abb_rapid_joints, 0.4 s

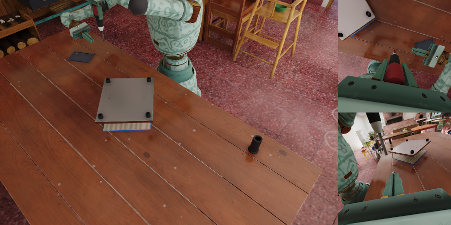R joints 65 35 -48 73 -83 100 -111, 538 -112 176, -25 92 -30, 96 27 0, 2. L joints 122 5 -81 74 -121 132 39, 494 -16 354, 0 0 -100, 25 -97 1, 37. Torso joints 249. Base. Camera 896 1224 972, -38 -56 -74, -82 57 -1
T_ROB_R: MoveAbsJ [64.6,34.9,-48.3,72.9,-83.0,99.9,-111.3], vmax, fine, tool0;
T_ROB_R: g_MoveTo 2.2;
T_ROB_L: MoveAbsJ [122.0,5.2,-81.3,74.2,-121.5,132.4,38.9], vmax, fine, tool0;
T_ROB_L: g_MoveTo 37.4;
Set_torso [248.8];
Set_base [0.0,0.0,0.0];

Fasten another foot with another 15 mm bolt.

T_ROB_R: MoveAbsJ [55.4,28.4,-43.3,80.2,-77.6,89.5,-106.0], vmax, fine, tool0;
T_ROB_R: g_MoveTo 4.4;
T_ROB_L: MoveAbsJ [122.5,5.1,-81.2,74.0,-121.6,132.9,38.6], vmax, fine, tool0;
T_ROB_L: g_MoveTo 0.0;
Set_torso [245.9];
Set_base [-0.1,-0.2,0.0];
